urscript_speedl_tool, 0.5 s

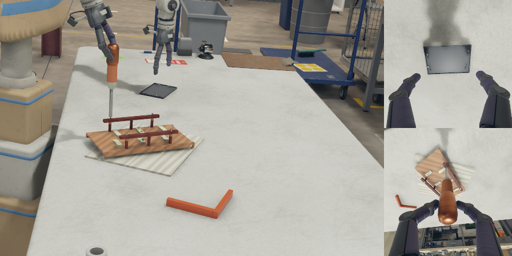R -184 474 1755, 40 91 -1, 13 -4 99, 29, tips 0 -24 145, 0 21 146. L -50 640 2263, 0 100 0, 32 0 95, 114, tips 0 66 146, 0 -65 147. Base. Camera 739, 3 36 93, 100 -9 0

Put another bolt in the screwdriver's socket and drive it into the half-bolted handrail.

speedl(in_tool([0.000, 0.004, -0.003, 0.00, 0.00, 0.00]), a=5) # right
rq_move(227) # right
set_thumb([0.000, 0.000, 0.000]) # right
set_index([0.000, 0.000, 0.000]) # right
speedl(in_tool([0.000, 0.000, 0.000, 0.00, 0.00, 0.00]), a=5) # left
rq_move(25) # left
set_thumb([0.000, 0.000, 0.000]) # left
set_index([0.000, 0.000, 0.000]) # left
set_base([0.000, 0.000, 0.000])
